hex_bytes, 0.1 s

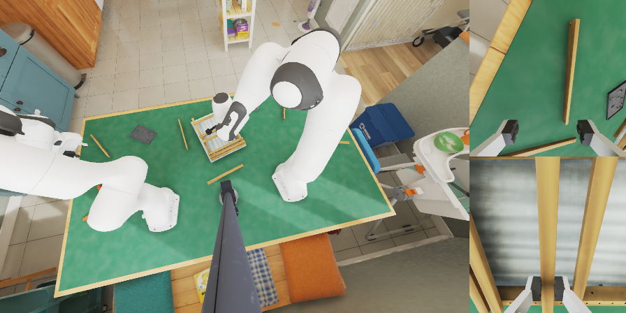R -62 824 484, 0 100 -1, -47 0 88, 14. L -875 815 352, 28 92 27, 65 -39 65, 70. Camera 887, 0 93 36, 100 0 0

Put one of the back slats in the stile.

806801811800800800FFB8007FF8008008008001EC
